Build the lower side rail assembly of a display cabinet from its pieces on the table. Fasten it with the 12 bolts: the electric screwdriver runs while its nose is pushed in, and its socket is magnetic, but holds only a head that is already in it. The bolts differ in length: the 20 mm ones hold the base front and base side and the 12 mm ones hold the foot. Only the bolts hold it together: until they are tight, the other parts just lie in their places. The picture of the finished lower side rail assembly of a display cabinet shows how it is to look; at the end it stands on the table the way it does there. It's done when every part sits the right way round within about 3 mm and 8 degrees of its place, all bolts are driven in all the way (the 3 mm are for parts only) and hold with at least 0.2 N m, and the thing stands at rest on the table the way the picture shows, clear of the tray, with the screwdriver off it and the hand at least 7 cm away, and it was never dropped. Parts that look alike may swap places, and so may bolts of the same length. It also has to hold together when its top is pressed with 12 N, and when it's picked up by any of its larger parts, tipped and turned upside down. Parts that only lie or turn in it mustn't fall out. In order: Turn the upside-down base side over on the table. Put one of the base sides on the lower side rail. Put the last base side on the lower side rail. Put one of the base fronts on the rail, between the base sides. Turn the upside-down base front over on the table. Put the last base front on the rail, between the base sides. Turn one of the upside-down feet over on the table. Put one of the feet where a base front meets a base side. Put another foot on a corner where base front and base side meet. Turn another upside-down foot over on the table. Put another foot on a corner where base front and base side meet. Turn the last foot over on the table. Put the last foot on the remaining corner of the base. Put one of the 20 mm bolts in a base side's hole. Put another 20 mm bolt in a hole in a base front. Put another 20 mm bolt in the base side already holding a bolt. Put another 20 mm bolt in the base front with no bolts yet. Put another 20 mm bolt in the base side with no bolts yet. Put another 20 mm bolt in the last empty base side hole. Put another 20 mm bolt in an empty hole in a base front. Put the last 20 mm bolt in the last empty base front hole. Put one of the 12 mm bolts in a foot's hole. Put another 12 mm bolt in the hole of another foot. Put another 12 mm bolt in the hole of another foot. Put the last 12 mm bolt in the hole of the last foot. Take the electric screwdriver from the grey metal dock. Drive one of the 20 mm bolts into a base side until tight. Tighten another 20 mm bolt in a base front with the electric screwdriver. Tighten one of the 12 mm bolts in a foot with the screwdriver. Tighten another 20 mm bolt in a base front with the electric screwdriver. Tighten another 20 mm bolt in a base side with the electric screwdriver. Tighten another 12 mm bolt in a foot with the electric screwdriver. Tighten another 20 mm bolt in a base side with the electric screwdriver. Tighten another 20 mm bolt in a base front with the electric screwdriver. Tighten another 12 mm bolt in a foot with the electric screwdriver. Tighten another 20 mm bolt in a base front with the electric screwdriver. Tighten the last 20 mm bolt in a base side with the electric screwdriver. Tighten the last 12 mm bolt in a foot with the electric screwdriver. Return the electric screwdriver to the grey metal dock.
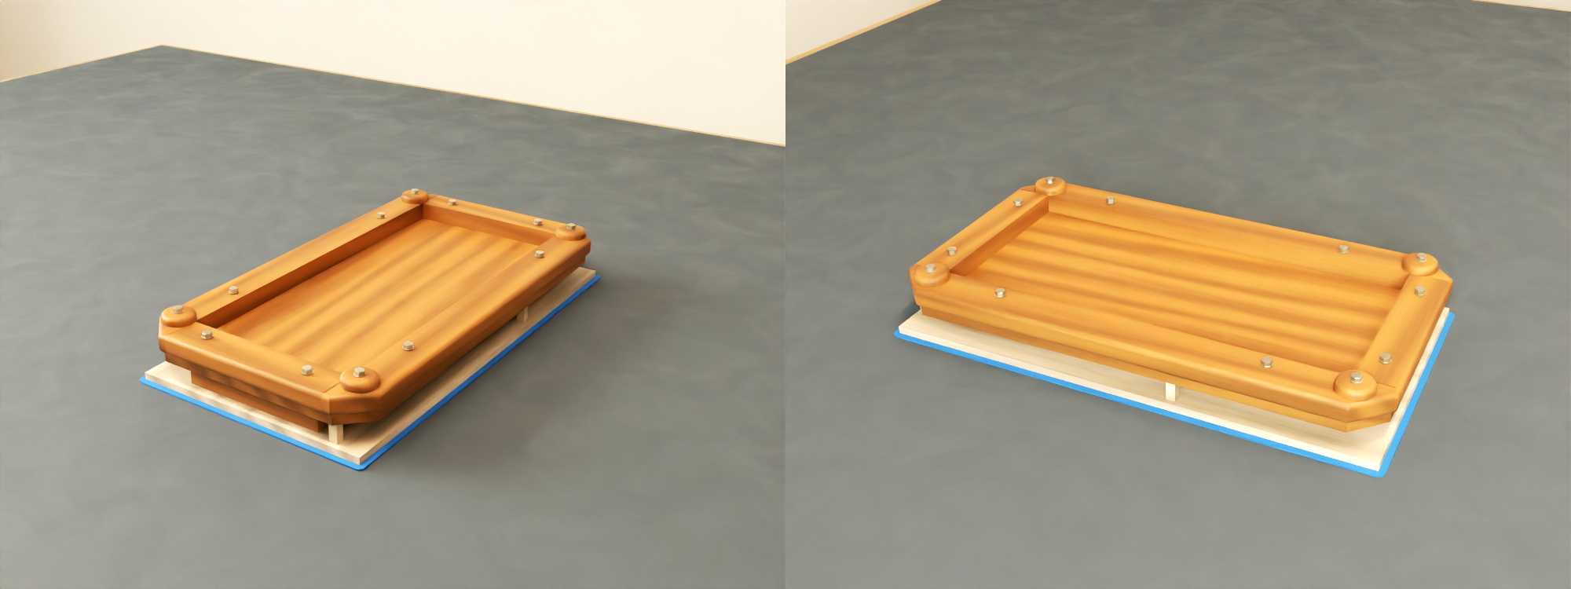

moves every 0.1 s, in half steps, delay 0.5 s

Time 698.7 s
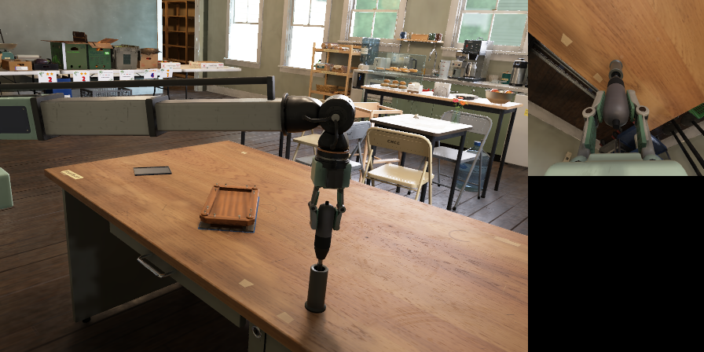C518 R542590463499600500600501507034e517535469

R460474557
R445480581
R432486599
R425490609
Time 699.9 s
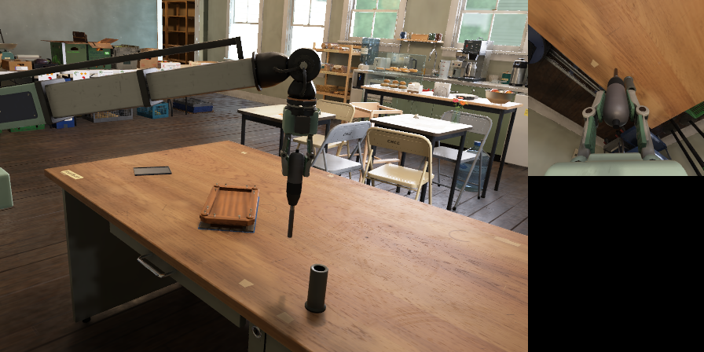C518 R521572493499600500600501507034e496521496

R419508612
R419508612
R420510610
R420512613
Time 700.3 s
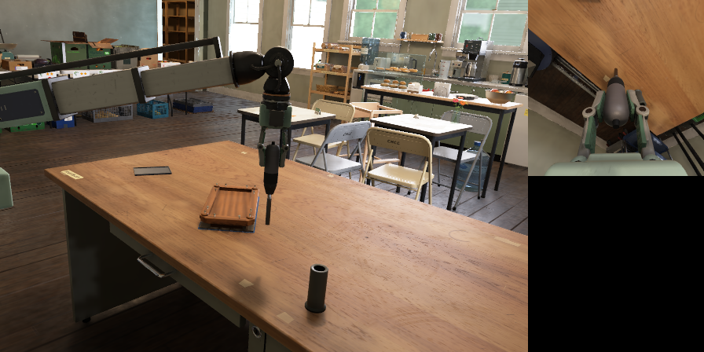C518 R508574511499600500600501507034e483523511

R419516614
R419518614
R423524609
R430526602
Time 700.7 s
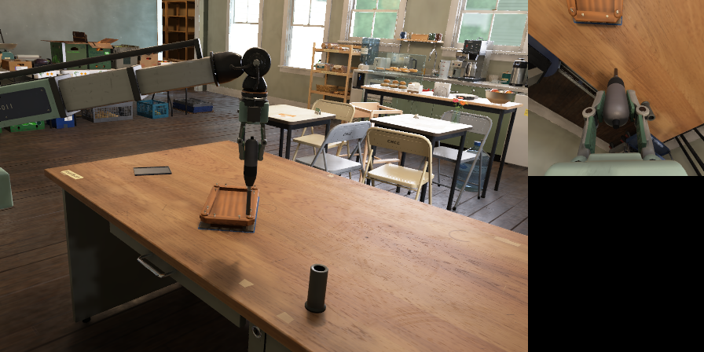C518 R497575526499600500600501507034e470524527

R440524585
R453518563
R472510536
hold
